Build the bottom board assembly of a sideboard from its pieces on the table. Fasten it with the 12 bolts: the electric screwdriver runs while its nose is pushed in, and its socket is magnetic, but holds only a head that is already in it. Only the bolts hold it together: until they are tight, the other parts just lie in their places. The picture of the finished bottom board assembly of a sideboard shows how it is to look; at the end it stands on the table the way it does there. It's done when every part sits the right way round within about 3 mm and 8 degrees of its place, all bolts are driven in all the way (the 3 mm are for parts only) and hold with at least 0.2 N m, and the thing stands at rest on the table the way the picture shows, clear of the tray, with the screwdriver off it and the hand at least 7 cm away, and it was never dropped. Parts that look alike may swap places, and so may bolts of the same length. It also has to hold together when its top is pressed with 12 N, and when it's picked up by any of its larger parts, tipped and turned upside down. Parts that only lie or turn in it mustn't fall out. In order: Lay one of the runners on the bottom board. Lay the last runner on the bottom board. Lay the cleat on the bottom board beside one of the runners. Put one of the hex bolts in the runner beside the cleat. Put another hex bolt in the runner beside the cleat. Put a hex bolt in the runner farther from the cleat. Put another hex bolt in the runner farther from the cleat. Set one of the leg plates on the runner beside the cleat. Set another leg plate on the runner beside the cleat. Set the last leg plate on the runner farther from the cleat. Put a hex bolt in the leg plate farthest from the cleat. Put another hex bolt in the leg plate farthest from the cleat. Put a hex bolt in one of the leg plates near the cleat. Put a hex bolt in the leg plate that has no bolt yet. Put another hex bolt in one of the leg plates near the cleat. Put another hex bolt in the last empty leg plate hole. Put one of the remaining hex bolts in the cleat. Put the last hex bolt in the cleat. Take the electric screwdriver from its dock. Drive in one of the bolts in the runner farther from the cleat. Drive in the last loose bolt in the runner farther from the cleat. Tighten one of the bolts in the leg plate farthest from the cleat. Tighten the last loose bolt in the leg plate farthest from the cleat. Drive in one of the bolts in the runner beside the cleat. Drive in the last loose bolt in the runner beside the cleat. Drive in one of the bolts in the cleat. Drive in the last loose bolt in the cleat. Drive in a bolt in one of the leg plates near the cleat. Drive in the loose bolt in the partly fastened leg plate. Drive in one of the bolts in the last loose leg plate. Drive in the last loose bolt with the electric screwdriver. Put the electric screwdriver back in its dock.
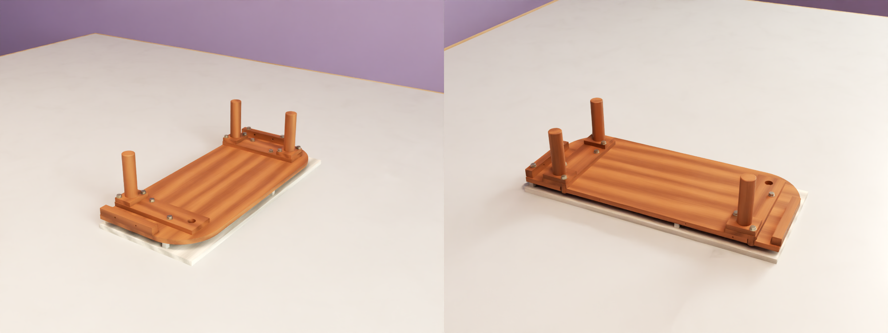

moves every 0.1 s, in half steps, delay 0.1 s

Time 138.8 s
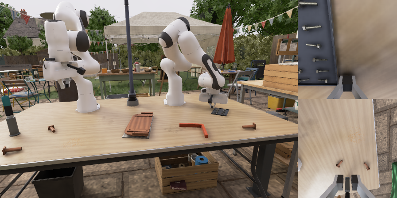C515 R401527434500600500484500401015e376427540 L622590527500600500418501557000e544457506

hold
L500500500
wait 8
L502500499
L503500498
L505500497
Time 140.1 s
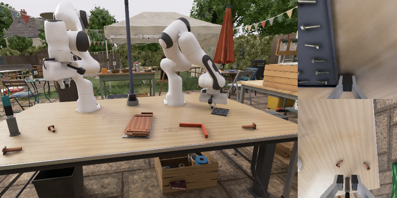C515 R401527434500600500484500401015e376427540 L622591527500600500418501557000e544458505

L505500497
L505500497500504500500
L508500498500506500500
L510500497500506500500
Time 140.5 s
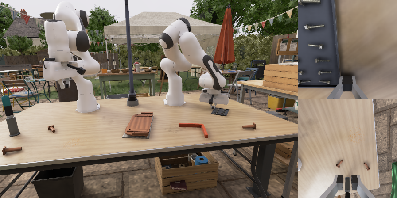C515 R401527434500600500484500401015e376427540 L623591526500600500418500557000e544459505

L510500497500508500500
L513500495500510500500
L516502496500510500500
L517500493500510500500
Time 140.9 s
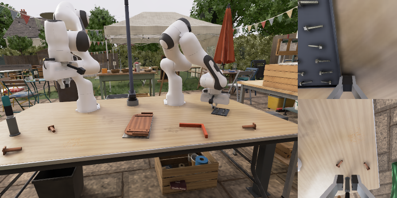C515 R401527434500600500484500401015e376427540 L625591526500600500421500562000e545460504

L515500494500510500500
L517500493499510498500
L516500491499510498500
L514500492499510498500
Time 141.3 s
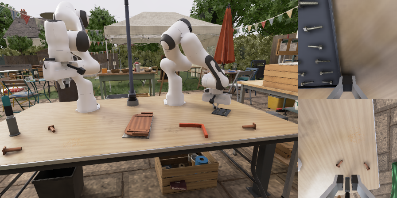C515 R401527434500600500484500401015e376427540 L627591525500600500426500567000e546461503

L514502492500508500500e511502496
L514502492500508500500
L500500500500500500500
L496500500499498498500
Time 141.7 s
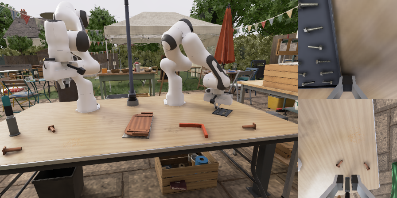C515 R401527434500600500484500401015e376427540 L629591525499600500430499572000e548461502

L496502500
hold
hold
hold
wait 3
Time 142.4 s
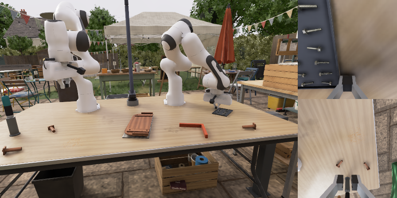C515 R401527434500600500484500401015e376427540 L629591525500600500430500571000e547461503

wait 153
L500500500500502500500
hold
L502500499500502500500
L503500498500504500500
L508500498500506500500
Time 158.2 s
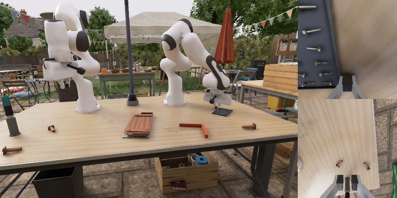C515 R401527434500600500484500401015e376427540 L629591524500600500431500572000e547461503

L510500497500506500500
L511500496500506500500
L513500495500506500500
L515498494499506498500
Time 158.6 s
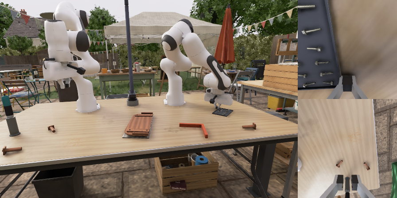C515 R401527434500600500484500401015e376427540 L630591524500600500434500575000e548461502

L517500493499508498500
L516500491499508498500
L514500492500508500500
L513500490500508500500
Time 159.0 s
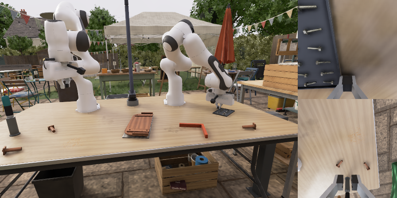C515 R401527434500600500484500401015e376427540 L633591524500600500438500579000e549462501

L515500489499510498500
L514500488499510498500
L512500489500510500500
L513500490500510500500
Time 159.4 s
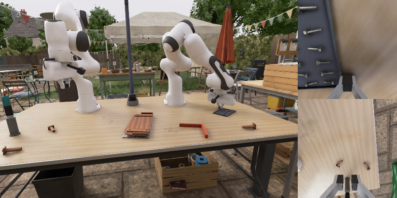C515 R401527434500600500484500401015e376427540 L635591522500600501443500582000e550463501

L515500489499510498500
L514500488499508498500
L512502489497508499500
L500500500500500500500
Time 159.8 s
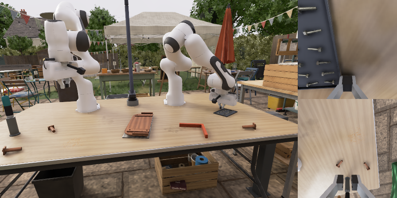C515 R401527434500600500484500401015e376427540 L637591521500600501448500586000e550464500

hold
hold
L500500500
hold
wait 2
